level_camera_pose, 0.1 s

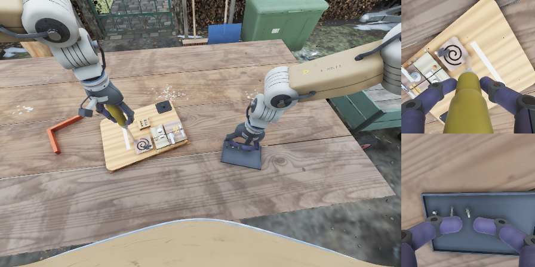R 147 569 302, -11 99 3, 95 11 -29, 12, tips 0 -15 130, 0 14 130. L -252 430 327, 0 100 0, -98 0 18, 26, tips 0 22 146, 0 -21 147. Base. Head 0 57. Camera 587, 0 84 54, 100 0 0
R537642325489599503595511471012t500500500i500500500 L437607332500600500402500518026t500500500i500500500 B500500500 E500500

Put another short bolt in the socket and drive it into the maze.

L437607332500600499402500518011t500496499i500504499
